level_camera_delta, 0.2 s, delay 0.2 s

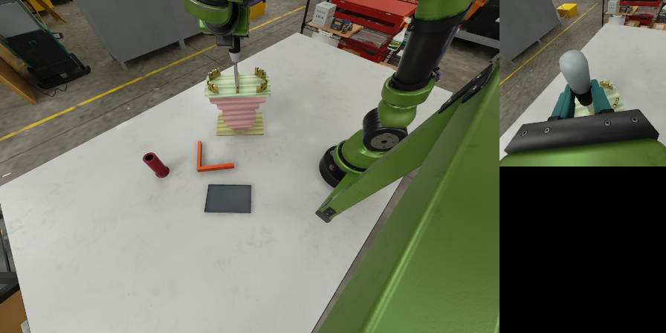R -42 184 505, 7 51 86, 100 1 -9, 32. Camera 1291, 0 86 51, 100 0 0

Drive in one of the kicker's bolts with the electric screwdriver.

R501510498500500499490
